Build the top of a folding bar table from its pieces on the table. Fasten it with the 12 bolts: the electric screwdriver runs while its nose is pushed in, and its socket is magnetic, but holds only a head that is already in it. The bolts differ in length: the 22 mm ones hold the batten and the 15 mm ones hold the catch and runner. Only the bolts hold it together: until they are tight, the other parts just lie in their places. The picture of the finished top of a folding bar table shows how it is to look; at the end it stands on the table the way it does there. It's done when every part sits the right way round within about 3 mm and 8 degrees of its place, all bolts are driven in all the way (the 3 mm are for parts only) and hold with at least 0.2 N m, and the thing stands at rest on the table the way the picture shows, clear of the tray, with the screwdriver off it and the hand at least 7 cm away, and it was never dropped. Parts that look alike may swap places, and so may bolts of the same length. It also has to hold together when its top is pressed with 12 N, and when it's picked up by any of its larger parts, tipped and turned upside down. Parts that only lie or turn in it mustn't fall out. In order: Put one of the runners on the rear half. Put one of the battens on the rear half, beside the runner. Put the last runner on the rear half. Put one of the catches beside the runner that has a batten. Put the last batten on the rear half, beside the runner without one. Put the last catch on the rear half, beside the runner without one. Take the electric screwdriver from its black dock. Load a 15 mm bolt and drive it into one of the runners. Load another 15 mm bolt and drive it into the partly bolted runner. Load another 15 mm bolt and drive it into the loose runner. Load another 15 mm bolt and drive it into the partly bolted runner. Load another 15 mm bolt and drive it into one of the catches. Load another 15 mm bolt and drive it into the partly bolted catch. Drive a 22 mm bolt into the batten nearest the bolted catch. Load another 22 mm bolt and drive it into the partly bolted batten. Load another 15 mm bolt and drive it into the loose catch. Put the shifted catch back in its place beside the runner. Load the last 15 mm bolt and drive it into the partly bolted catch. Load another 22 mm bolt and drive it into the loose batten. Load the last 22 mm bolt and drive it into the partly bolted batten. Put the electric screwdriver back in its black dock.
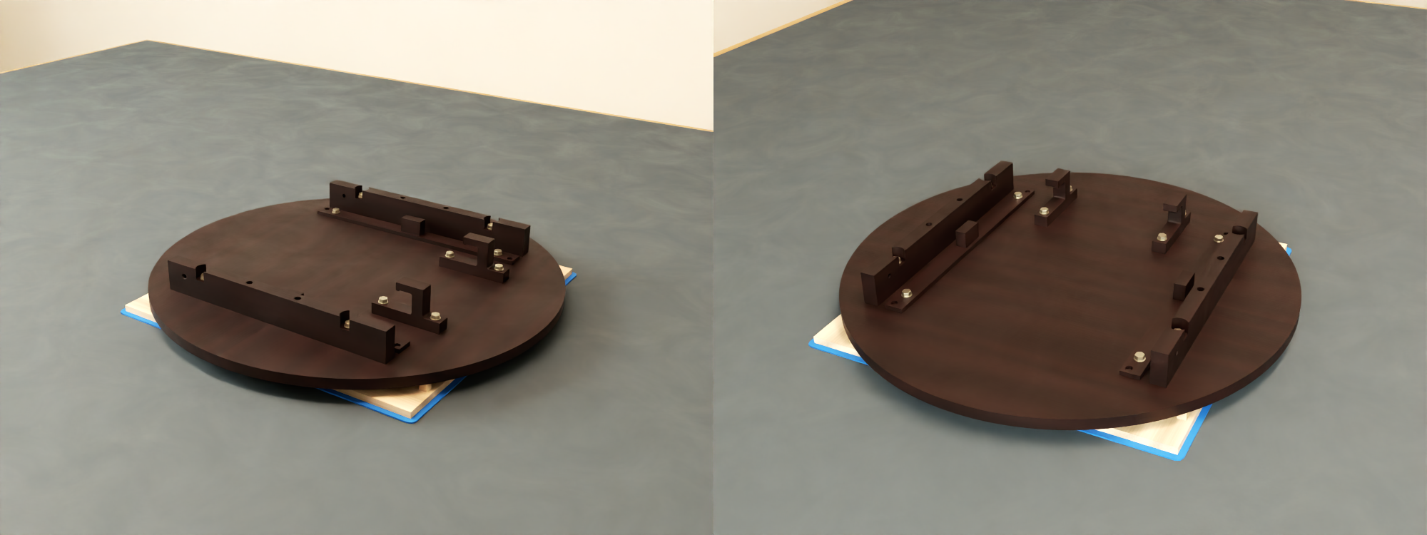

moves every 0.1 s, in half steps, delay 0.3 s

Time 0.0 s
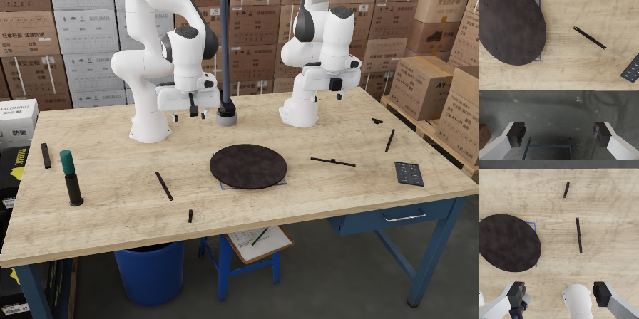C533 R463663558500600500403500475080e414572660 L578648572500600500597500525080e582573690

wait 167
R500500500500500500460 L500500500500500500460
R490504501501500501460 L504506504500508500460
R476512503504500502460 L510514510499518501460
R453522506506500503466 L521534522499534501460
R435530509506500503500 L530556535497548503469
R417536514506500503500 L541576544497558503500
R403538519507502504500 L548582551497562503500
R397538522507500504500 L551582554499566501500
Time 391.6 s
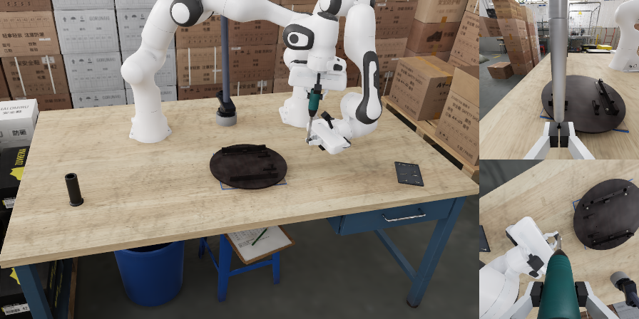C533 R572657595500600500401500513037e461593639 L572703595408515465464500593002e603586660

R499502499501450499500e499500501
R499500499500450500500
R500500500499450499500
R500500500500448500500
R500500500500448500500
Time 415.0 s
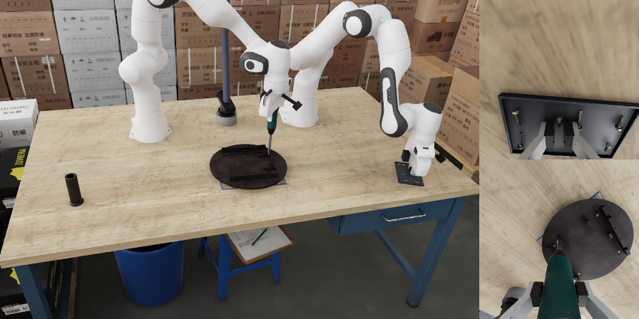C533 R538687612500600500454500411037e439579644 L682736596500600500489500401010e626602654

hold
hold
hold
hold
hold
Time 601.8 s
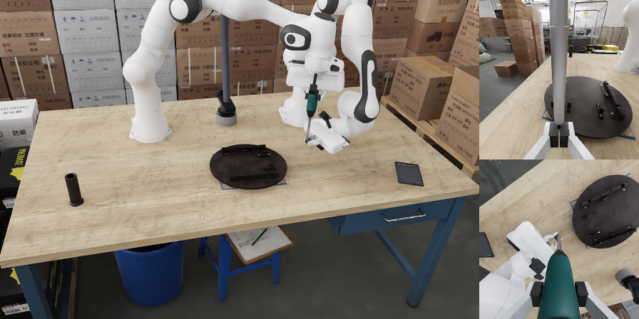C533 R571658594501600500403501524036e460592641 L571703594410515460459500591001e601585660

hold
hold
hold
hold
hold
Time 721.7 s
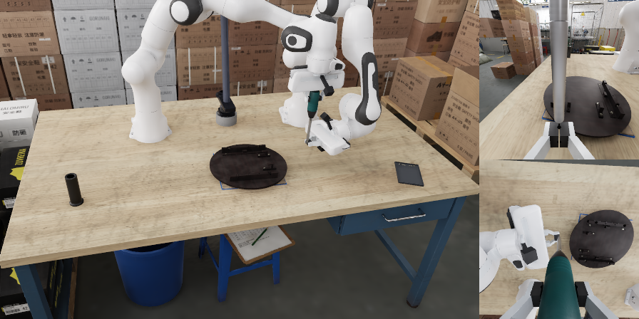C533 R571659593500600498403500475036e461593640 L571704593409514462462500592001e601587658

R500502500500550500500
R501502499500544500500
R501502501499520499500
R500504500499494499500
R501504501499488499500
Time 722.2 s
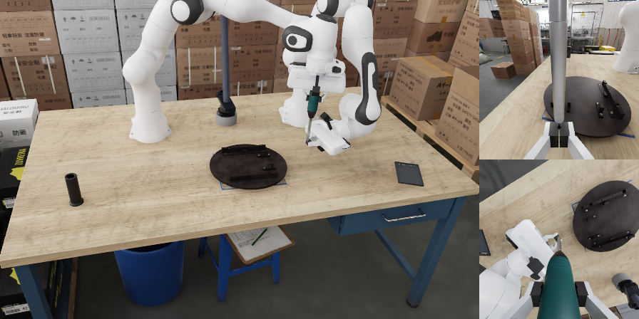C533 R571659593499600499403500522036e462593641 L571704593409514462462500592001e601587658

hold
R500504500500502500500
R500504500500506500500
hold
hold
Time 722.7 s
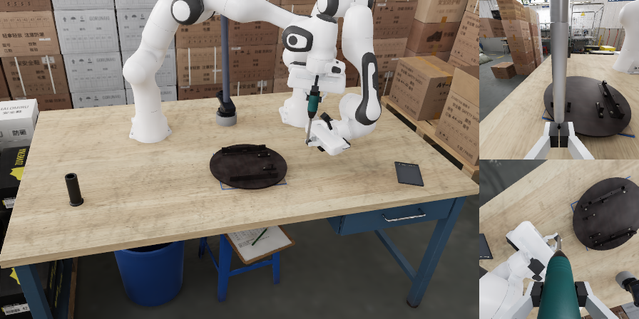C533 R571659593499600498403500523036e462593641 L571704593409514462462500592001e601587658

R500502500
hold
hold
hold
hold
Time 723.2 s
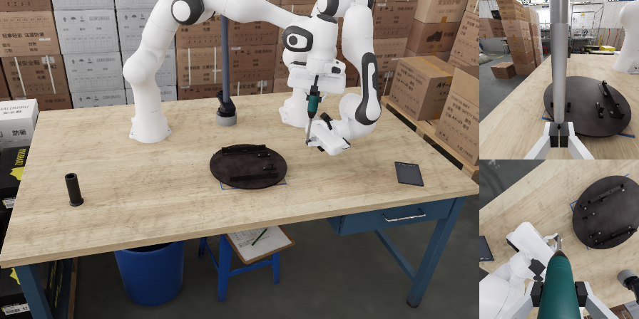C533 R571659593499600498403500526036e462593641 L571704593409514462462500592001e601587658

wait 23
R500500500
R500498500
R499496501
hold
R500498500
R501500499500498500500
R501500499500492500500
R500500500500484500500
R500500500500472500500
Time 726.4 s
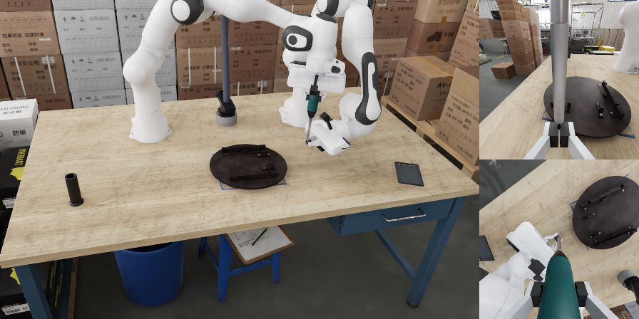C533 R571659594499600498403500526036e462593641 L571703593409514462462500592002e601587658

R501500501500464500500
R503500500500456500500
R501500499500452500500
R499502499501450499500
R499502499501450499500
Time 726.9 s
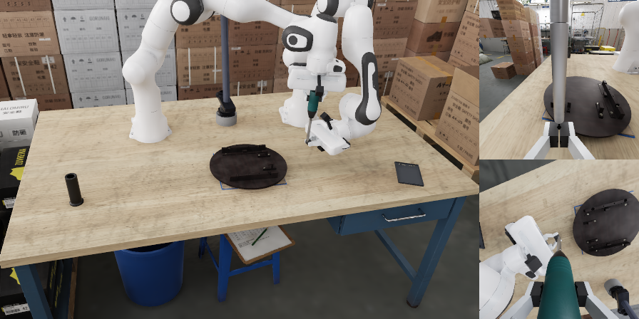C533 R572659594499600498400499503036e462593640 L571704593409514462462500592002e601587658

R500502500500448500500
R500502500500448500500
R499502499500450500500
R500502500500450500500
R500502500500450500500
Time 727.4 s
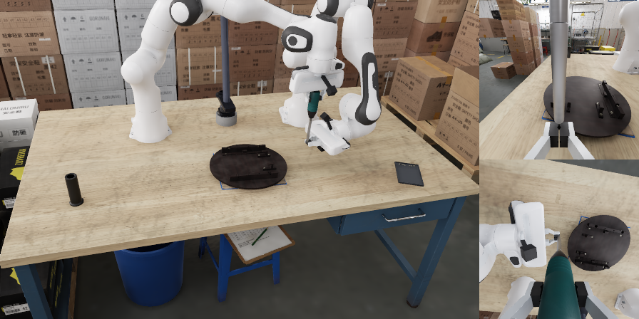C533 R572659593500600499410500456036e461593639 L571704593409514462462500592001e601587658

R500500500500448500500
R500500500500448500500e501500501
R500502500500450500500
R501502501499470501500
R500502500500498500500
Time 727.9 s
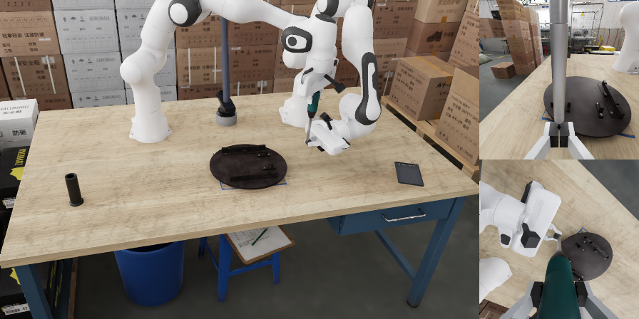C533 R571659593501600499440500420036e460593637 L571704593409514462462500592001e601587658

R499504499500512500500
hold
hold
R500502500500496500500
R500502500500494500500
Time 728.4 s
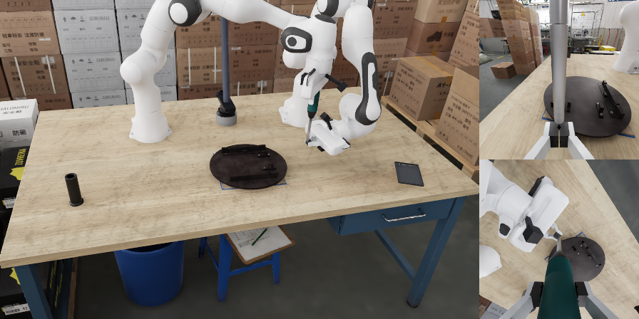C533 R571659593501600499452500412036e460593638 L571704593409514462462500592001e601587658

hold
hold
hold
hold
hold
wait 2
